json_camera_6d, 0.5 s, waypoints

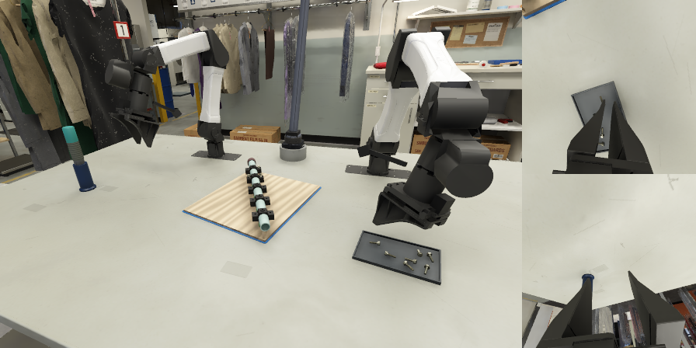R -372 -102 894, -22 97 8, 77 23 -59, 61. L 244 92 576, -21 86 46, 86 -6 51, 14. Camera 381, -4 -91 -41
{"right": {"position": [-0.372, -0.102, 0.894], "rotation": [0.594, 0.069, 0.801, 0.773, 0.226, -0.593], "gripper": 0.061}, "left": {"position": [0.244, 0.092, 0.576], "rotation": [-0.463, -0.507, 0.727, 0.860, -0.059, 0.507], "gripper": 0.014}}

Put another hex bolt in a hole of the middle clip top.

{"right": {"position": [-0.372, -0.102, 0.894], "rotation": [0.594, 0.068, 0.802, 0.773, 0.226, -0.592], "gripper": 0.061}, "left": {"position": [0.243, 0.114, 0.564], "rotation": [-0.854, -0.408, 0.324, 0.474, -0.352, 0.807], "gripper": 0.014}}
